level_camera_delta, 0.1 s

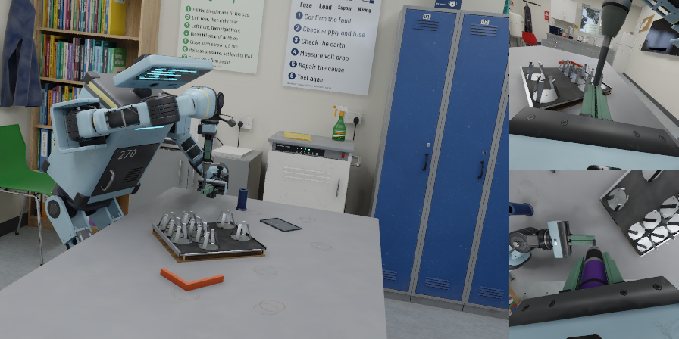R -140 380 2089, 0 100 0, -1 0 -100, 33. L -139 527 2098, -24 0 -97, -97 0 24, 2. Base. Camera 649, 2 20 98, 99 -11 0

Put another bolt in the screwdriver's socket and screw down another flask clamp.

R499500500500496500467 L499500500500500500498
